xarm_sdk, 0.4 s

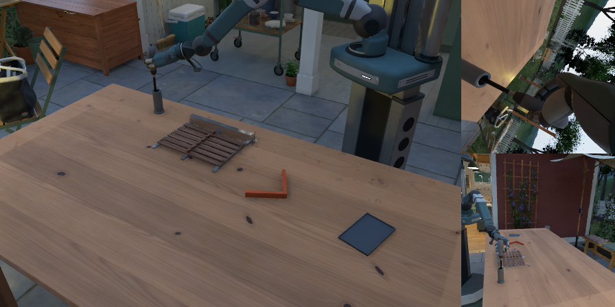R 652 -560 227, 16 -92 -35, 99 17 -1, 20, tips 15 28 124, 20 65 125, 4 62 125. Base. Camera 1239 1015 880, -43 -71 -55, -85 52 -1
arm.set_servo_cartesian([651.5, -560.1, 227.4, -178.8, 69.4, 101.1])
arm.set_gripper_position(179)
arm.move_thumb(14.6, 28.3, 123.8)
arm.move_index(20.4, 64.8, 124.9)
arm.move_middle(3.8, 62.2, 125.4)
base.move(0.0, 0.0, 0.0)

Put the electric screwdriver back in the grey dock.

arm.set_servo_cartesian([650.3, -559.8, 214.3, -178.8, 69.4, 101.1])
arm.set_gripper_position(48)
arm.move_thumb(15.9, 53.3, 114.8)
arm.move_index(20.7, 48.0, 119.0)
arm.move_middle(4.3, 53.8, 121.6)
